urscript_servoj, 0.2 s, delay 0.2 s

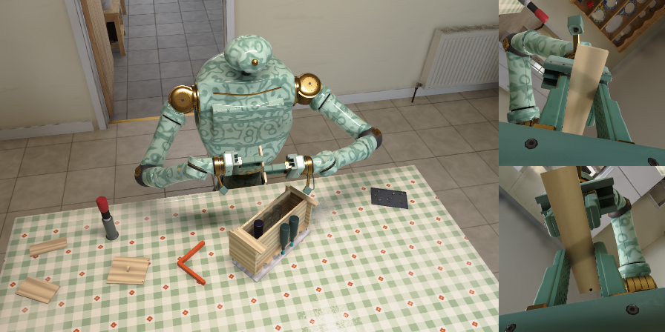R joints 42 34 -31 124 -87 55 66, 406 -10 350, 0 100 1, -51 1 -86, 27. L joints 64 47 -61 116 -50 36 44, 438 9 332, 0 -100 0, 50 0 86, 27. Torso joints 288. Base. Camera 1486 -245 1318, -73 14 -67, 17 98 1
servoj([0.7311, 0.5934, -0.5406, 2.1701, -1.5153, 0.9658, 1.1526]) # right
rq_move(192) # right
servoj([1.1165, 0.8201, -1.0574, 2.0302, -0.8738, 0.6257, 0.7749]) # left
rq_move(192) # left
set_torso([0.288])
set_base([0.000, 0.000, 0.0000])

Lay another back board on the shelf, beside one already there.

servoj([0.7311, 0.5942, -0.5418, 2.1729, -1.5185, 0.9635, 1.1581]) # right
rq_move(255) # right
servoj([1.1168, 0.8215, -1.0577, 2.0329, -0.8737, 0.6239, 0.7772]) # left
rq_move(153) # left
